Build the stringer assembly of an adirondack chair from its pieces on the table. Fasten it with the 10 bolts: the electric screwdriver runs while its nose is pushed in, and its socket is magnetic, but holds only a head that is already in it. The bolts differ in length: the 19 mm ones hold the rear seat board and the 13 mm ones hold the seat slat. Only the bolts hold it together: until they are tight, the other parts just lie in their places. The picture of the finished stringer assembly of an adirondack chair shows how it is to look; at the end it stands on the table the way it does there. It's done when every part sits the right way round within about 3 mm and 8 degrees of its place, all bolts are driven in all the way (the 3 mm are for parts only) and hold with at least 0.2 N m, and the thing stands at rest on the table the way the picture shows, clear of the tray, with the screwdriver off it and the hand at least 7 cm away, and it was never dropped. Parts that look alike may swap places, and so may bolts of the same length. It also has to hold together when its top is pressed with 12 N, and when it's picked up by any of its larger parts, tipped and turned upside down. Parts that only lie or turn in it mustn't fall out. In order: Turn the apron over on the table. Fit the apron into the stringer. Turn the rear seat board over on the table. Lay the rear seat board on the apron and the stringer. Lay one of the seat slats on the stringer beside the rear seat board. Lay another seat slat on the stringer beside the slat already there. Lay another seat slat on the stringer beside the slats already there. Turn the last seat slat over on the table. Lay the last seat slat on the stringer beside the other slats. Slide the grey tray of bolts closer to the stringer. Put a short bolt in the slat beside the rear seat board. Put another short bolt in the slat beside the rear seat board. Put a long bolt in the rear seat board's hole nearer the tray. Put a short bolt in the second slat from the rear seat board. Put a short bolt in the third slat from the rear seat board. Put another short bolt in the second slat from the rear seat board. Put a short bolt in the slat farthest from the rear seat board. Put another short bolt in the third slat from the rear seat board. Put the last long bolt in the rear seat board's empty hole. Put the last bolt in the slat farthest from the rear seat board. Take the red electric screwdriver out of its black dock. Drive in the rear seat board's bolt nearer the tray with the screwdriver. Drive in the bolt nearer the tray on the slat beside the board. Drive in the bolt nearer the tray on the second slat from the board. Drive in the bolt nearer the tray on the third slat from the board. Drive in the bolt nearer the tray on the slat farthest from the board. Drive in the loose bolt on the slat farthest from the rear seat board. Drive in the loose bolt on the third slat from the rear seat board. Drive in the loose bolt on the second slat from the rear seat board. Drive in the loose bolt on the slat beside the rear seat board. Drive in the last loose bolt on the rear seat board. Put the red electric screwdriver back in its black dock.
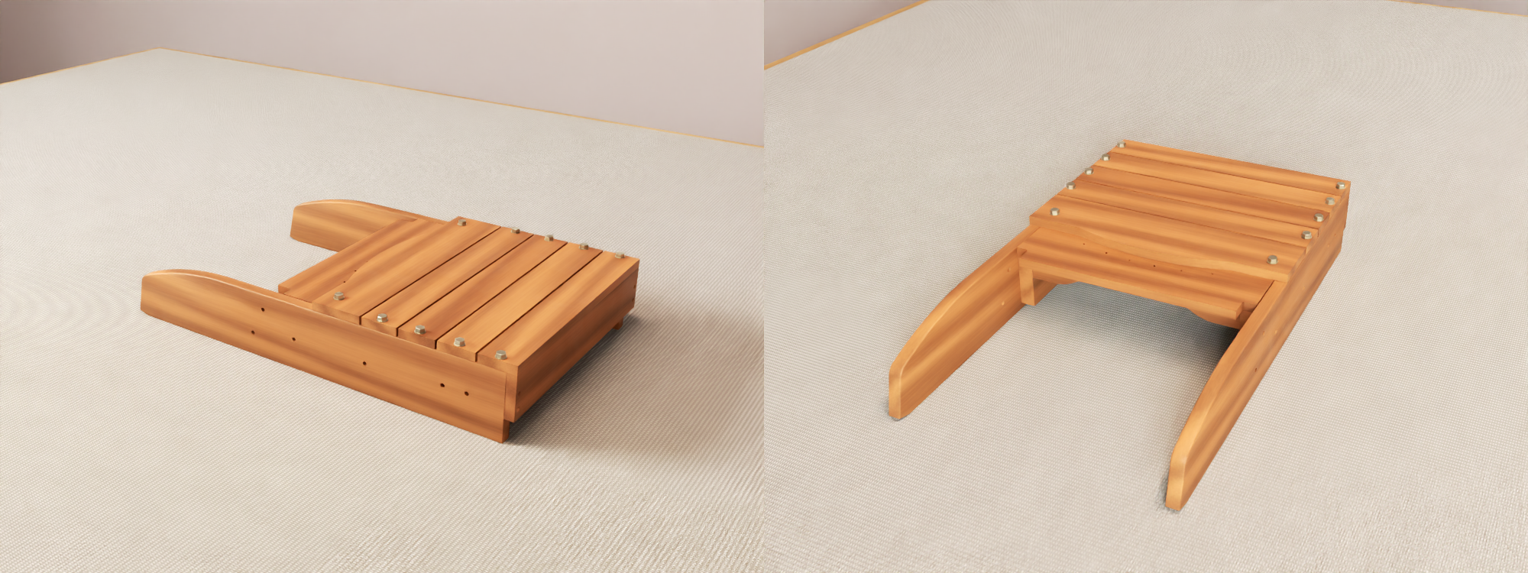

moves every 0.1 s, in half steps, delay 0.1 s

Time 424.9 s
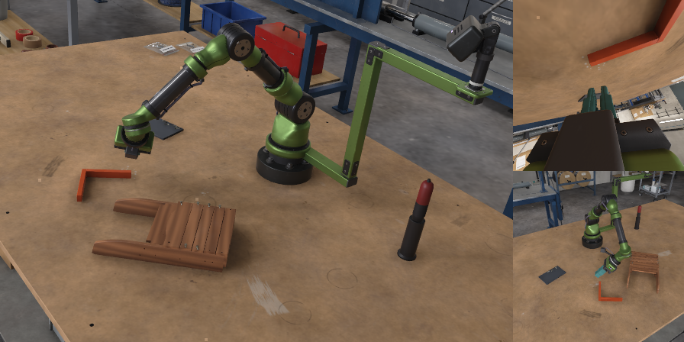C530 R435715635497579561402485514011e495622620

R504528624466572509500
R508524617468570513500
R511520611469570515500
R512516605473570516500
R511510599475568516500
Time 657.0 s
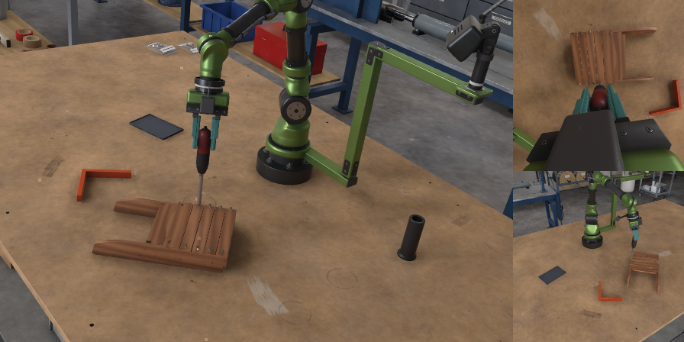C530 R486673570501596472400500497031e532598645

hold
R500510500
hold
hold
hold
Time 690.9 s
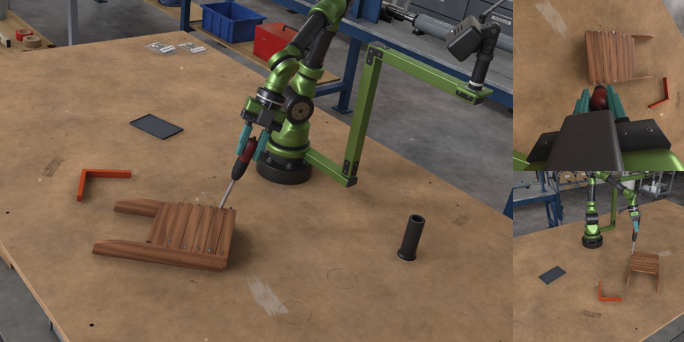C530 R515677570465589472407462497031e565600652

R526512502499500518500
R514502500501500508500
R506494501
R504486501
R500478500501500496500
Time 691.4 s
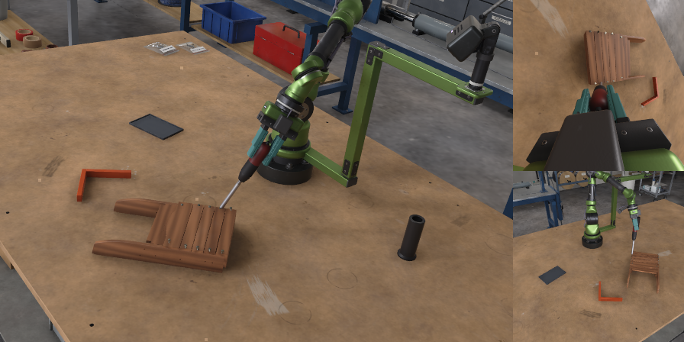C530 R518676570460587472409458497031e571602654

R492476501500500490500
R482480501501500484500
R471482503501500478500
R463482506500500472500
R458482508501500468500
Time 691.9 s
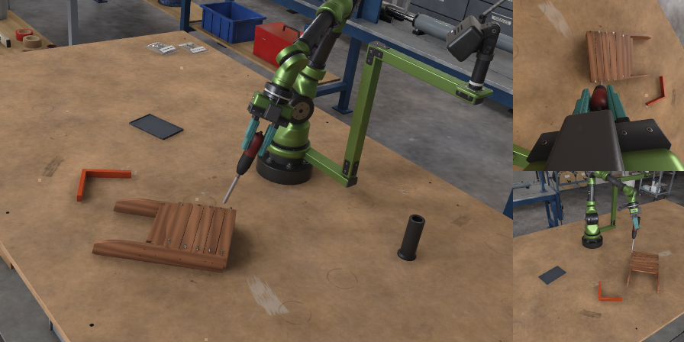C530 R511671571479594472403478497031e562599653

R458486509501500468500
R460490510501500470500
R467496507500500478500
R477502504498500486500
R489502502499500494500
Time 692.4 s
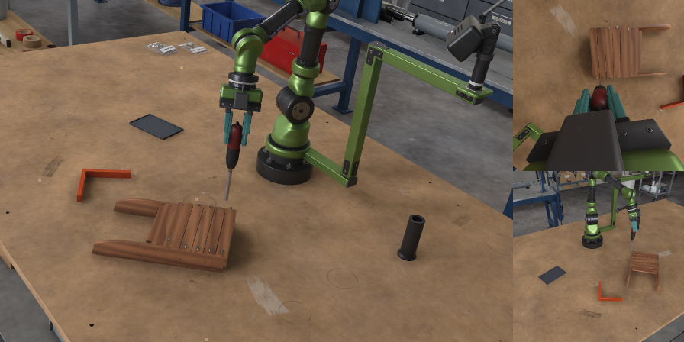C530 R502670573500596472400499496031e549597649

R498500500500500498500
hold
hold
hold
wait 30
R507500493
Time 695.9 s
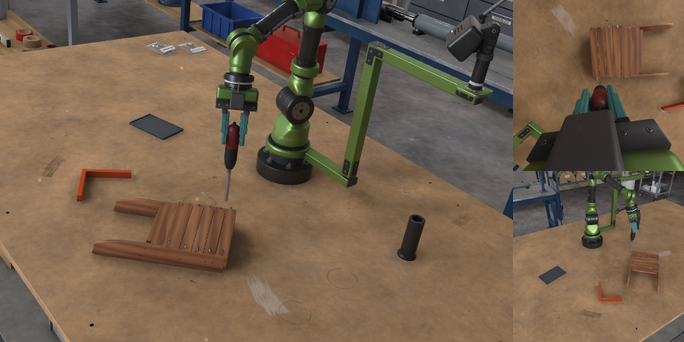C530 R502670573501596472400500496031e548597649

R516502486
R519502481
R515502482
R508502489
R503502496
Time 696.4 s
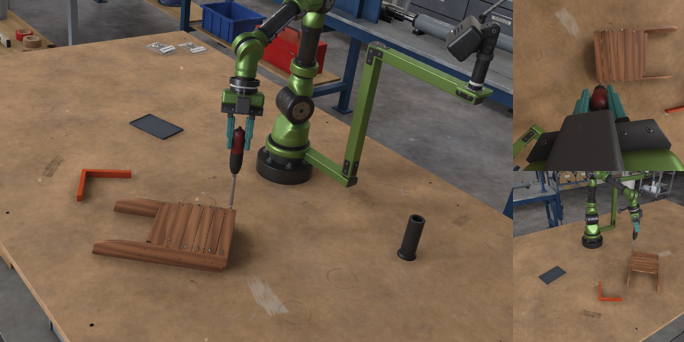C530 R506671569501596473400500496031e547597648

R500502500
R500502500
R500502500
R500502500
R500502500
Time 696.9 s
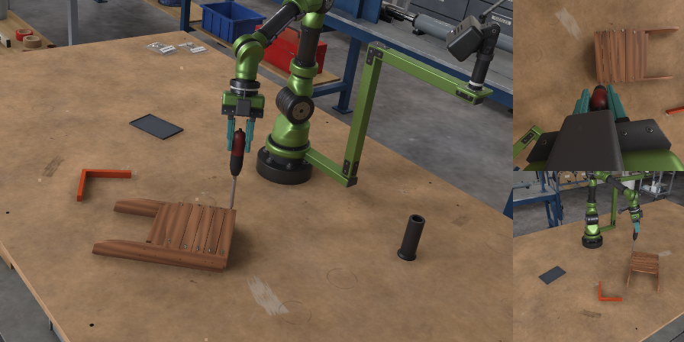C530 R506672569501596472400500496031e546597648

R500502500
R502502500
hold
R502502500
R500502500
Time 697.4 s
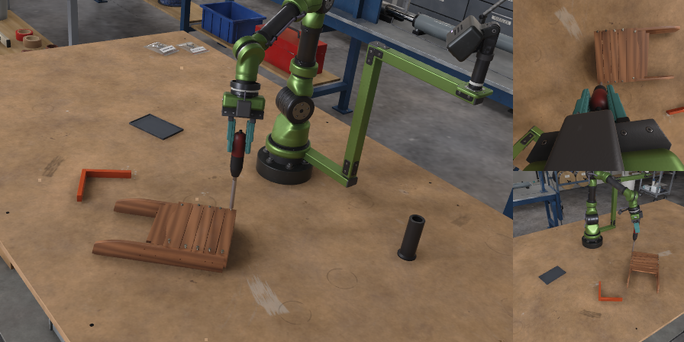C530 R506672569501596472400500496031e546597648

R500502500
R500504500
R500506498
hold
R500506500
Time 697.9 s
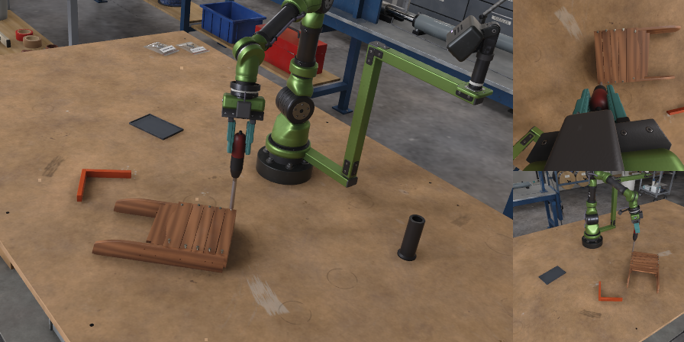C530 R506673568501596473400500496031e546597648

hold
hold
R500504500
hold
hold
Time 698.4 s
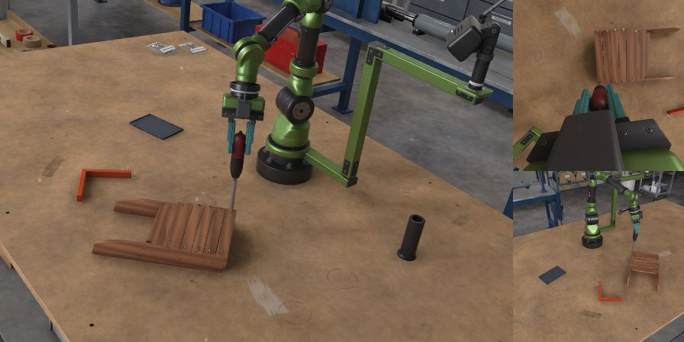C530 R506673569501596473400500496031e546597648

R500506500
R500508500
R500510500
R500512500
R500512500
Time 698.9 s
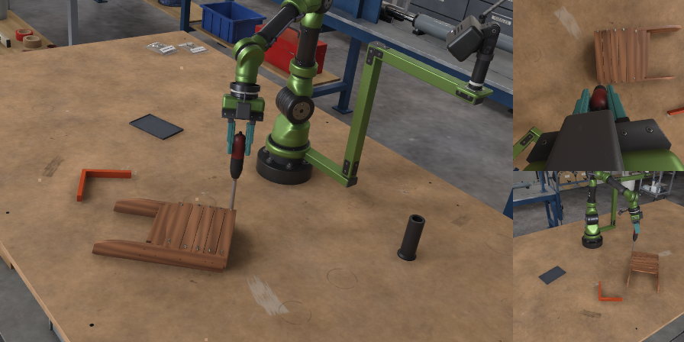C530 R506673568501596473400500497031e545597648

R500512500500500500500
hold
hold
hold
R502512498
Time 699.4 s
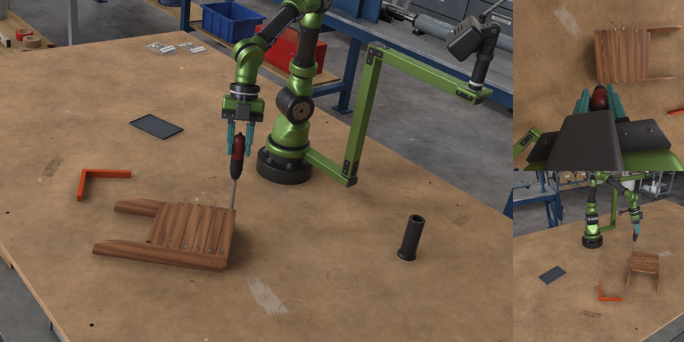C530 R506674568501596473400500497031e545597648

hold
R502512500
hold
R500512500
hold
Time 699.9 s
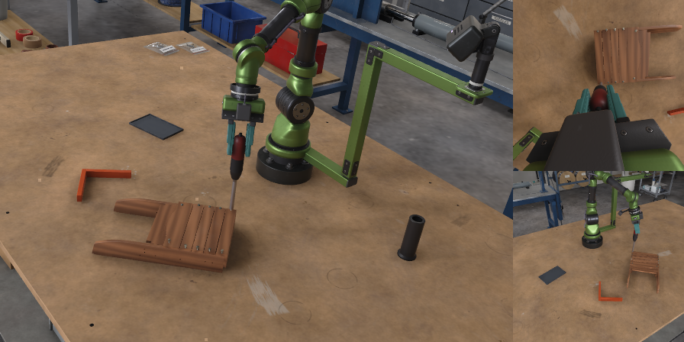C530 R506674568501596473400500497031e545597647

hold
hold
hold
R500512500
hold
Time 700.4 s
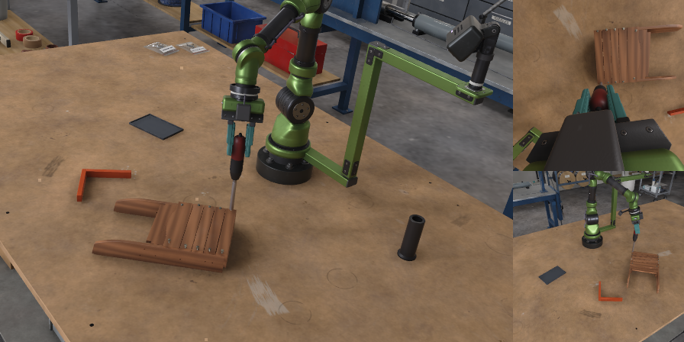C530 R506674568501596473400500497031e545597647

hold
R500512502
hold
R500514502
hold
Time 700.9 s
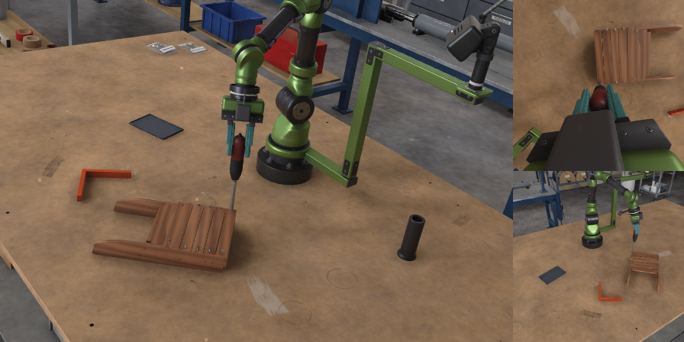C530 R506674568501596473400500497031e545597647

hold
hold
hold
hold
R500512500
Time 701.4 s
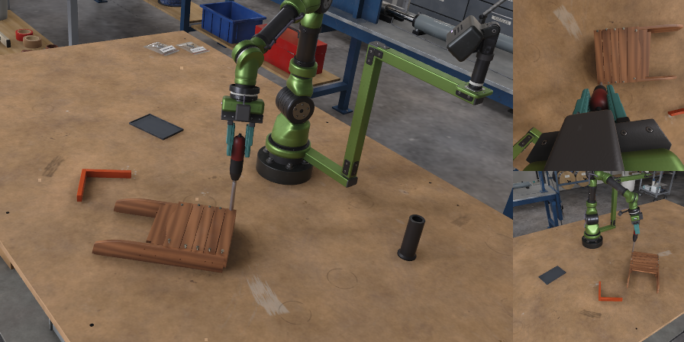C530 R506674569501596473400500497031e545597647

hold
R500514500
hold
R500512500
hold
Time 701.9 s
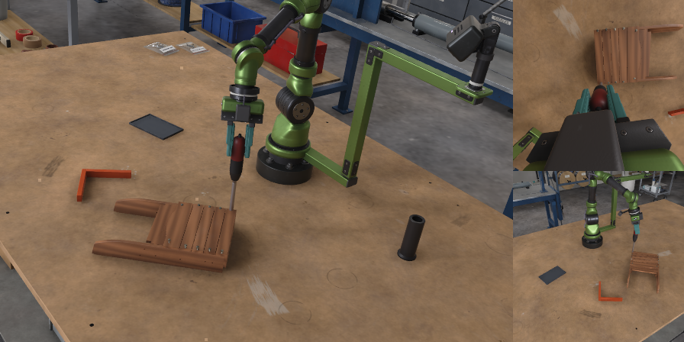C530 R506675568501596473400500496031e545597647

hold
hold
hold
hold
hold
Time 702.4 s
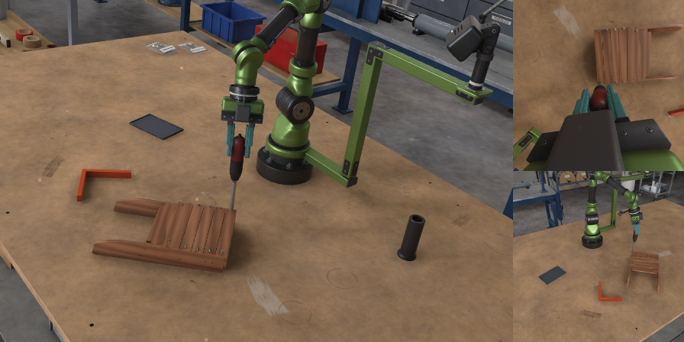C530 R506675568501596473400500497031e545597647

hold
hold
hold
hold
hold
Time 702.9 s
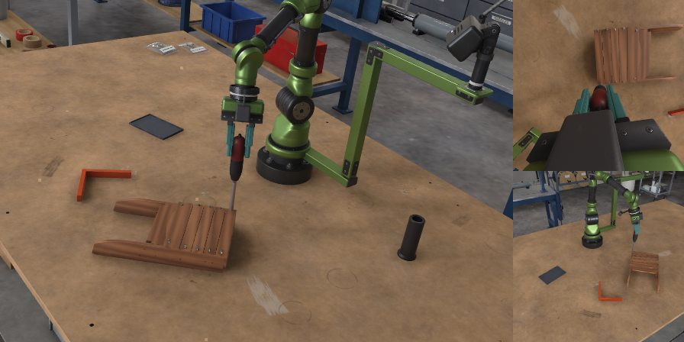C530 R506675568501596473400500497031e545597647

hold
hold
hold
hold
hold
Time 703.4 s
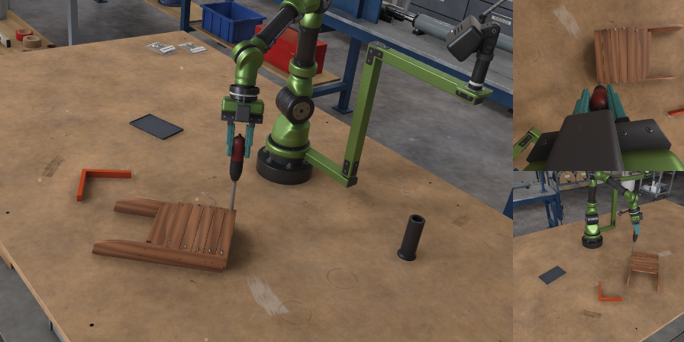C530 R506675568501596473400500497031e545597647

hold
hold
hold
hold
hold
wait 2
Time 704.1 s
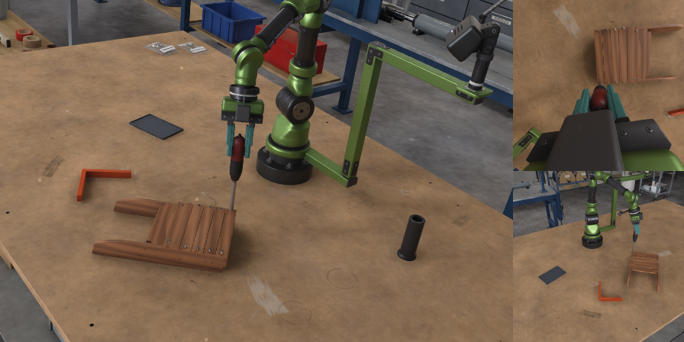C530 R506675568501596473400500497031e545597647

hold
hold
hold
hold
hold
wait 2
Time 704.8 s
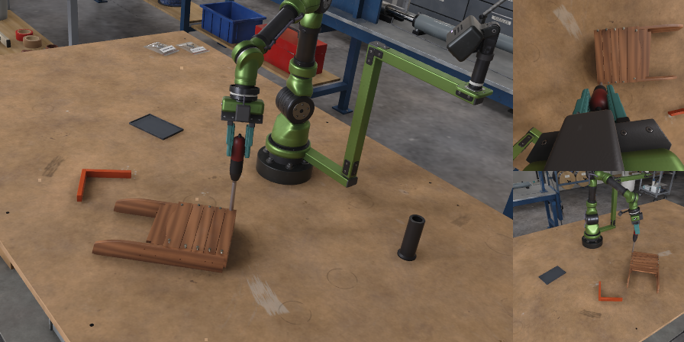C530 R506675568501596473400500497031e545597647

hold
hold
hold
hold
hold
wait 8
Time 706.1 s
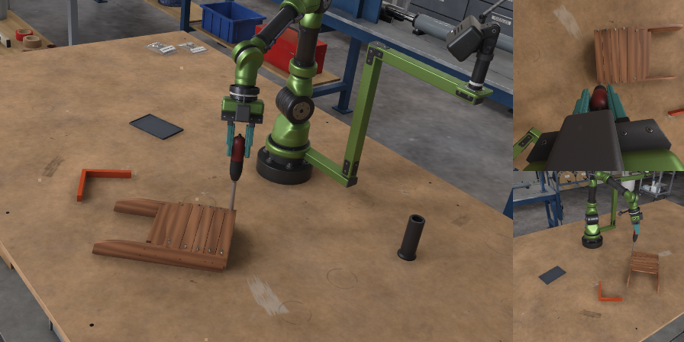C530 R506675568501596473400500497031e545597647

hold
hold
hold
hold
hold
hold
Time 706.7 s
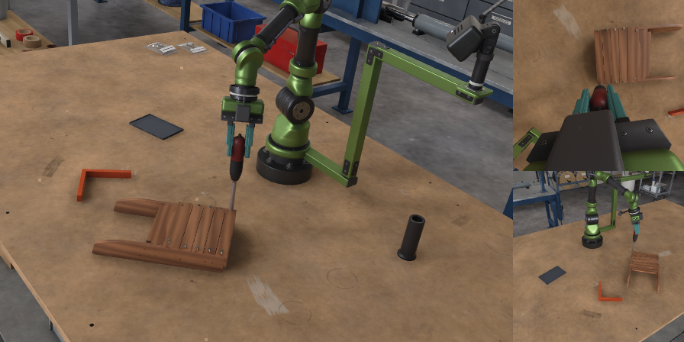C530 R506675568501596473400500497031e545597647

hold
hold
hold
hold
hold
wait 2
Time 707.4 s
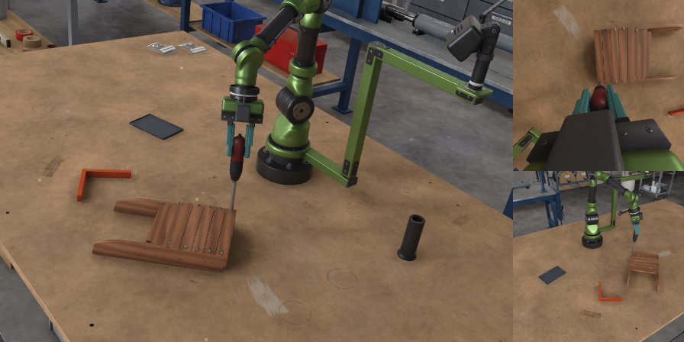C530 R506675568501596473400500497031e545597647

hold
hold
hold
hold
hold
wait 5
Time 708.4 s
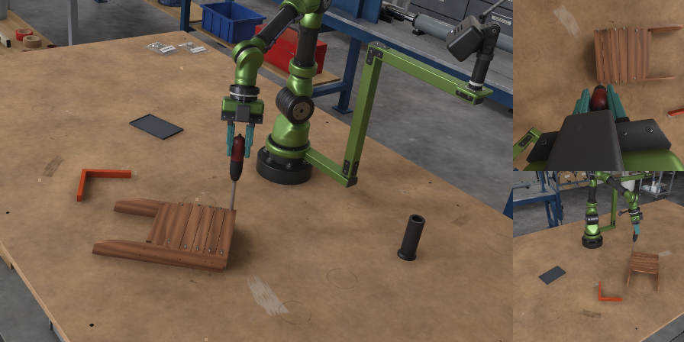C530 R506675568501596473400500497031e545597647

hold
hold
hold
hold
hold
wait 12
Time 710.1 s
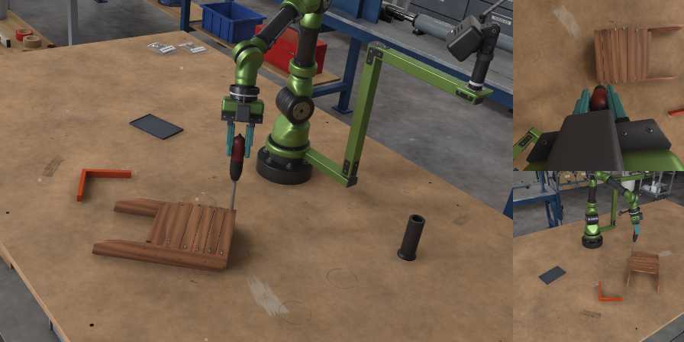C530 R506675568501596473400500497031e545597647

hold
hold
hold
hold
hold
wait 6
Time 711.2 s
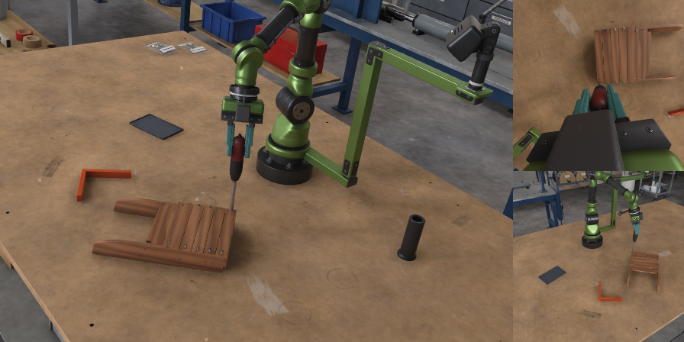C530 R506675568501596473400500497031e545597647

hold
hold
hold
hold
hold
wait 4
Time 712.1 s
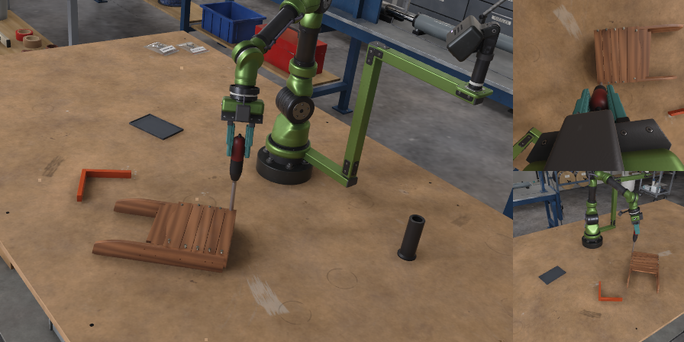C530 R506675568501596473400500497031e545597647

hold
hold
hold
hold
hold
hold
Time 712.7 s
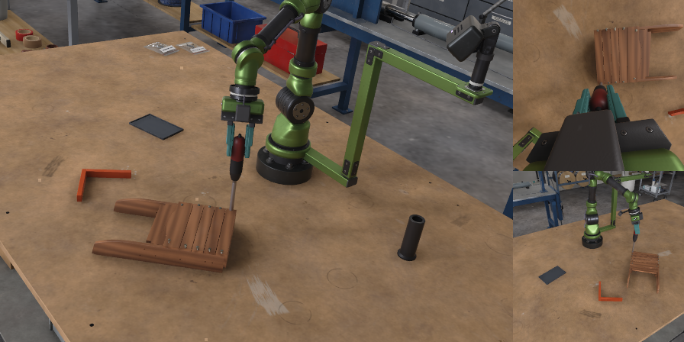C530 R506675568501596473400500497031e545597647

hold
hold
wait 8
R500510498
R501504496502500500500
R502502486510500500500
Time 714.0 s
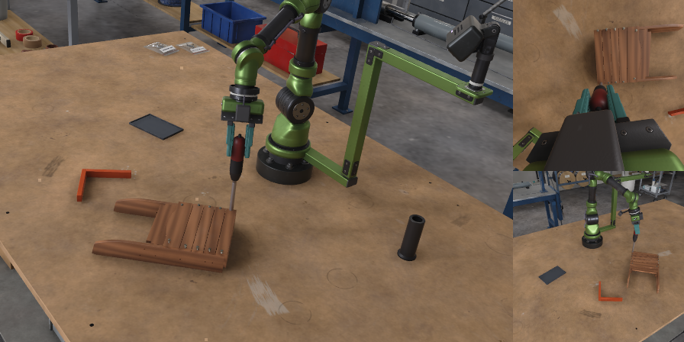C530 R506674568501597475400500497031e544597647

R503506468522500501500
R504512452530500501500
R503516446535500499500
R503520446533498499500
R502522450530500501500
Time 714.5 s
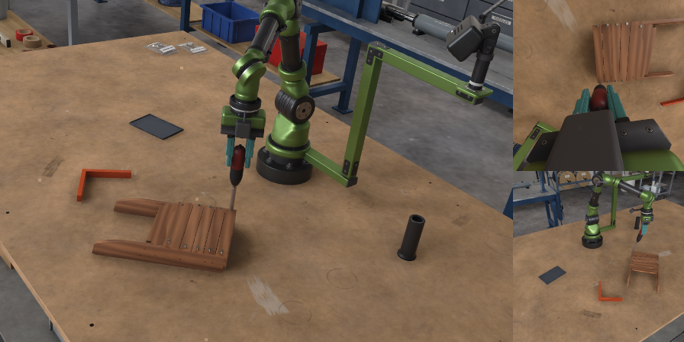C530 R507677555499600507400500496031e522603629

R500520460522500500500
R502514474512500500500
R500504486
R499494492498500500500
R499486496494500499500
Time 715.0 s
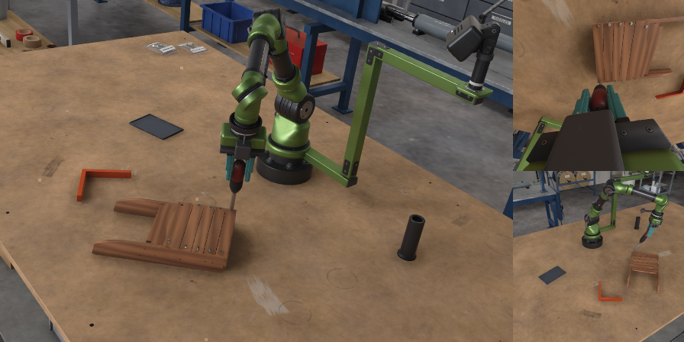C530 R507678550499599517400500496031e517610617

R500480502494500499500
R496478497490500498500
R491478480486500500500
R489478468480500499500
R486480459476500498500
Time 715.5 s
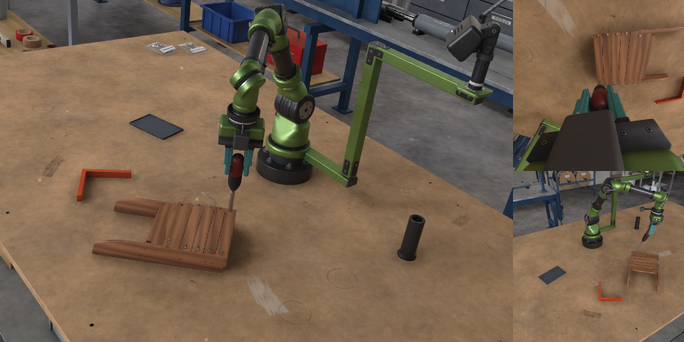C530 R505672546500600502400500496031e517608620

R485482457476500500500
R485484457476500500500
R485486457474500500500
R484490459474500498500
R486492463478500499500
